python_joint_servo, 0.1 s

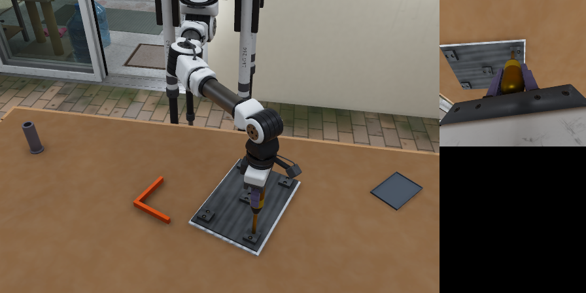R joints 0 99 -99 49 -78 89 -32, 862 281 932, 0 0 -100, 98 -18 0, 35. Torso joints 620. Base. Camera 1552 299 1671, -75 -13 -64, -17 98 1
arm.servo_j([-0.003, 1.725, -1.720, 0.847, -1.355, 1.558, -0.556])
arm.gripper.move(0.035)
torso.move(0.620)
base.move(0.000, 0.000, 0.000)

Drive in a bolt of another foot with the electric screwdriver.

arm.servo_j([-0.004, 1.718, -1.723, 0.847, -1.358, 1.551, -0.555])
arm.gripper.move(0.001)
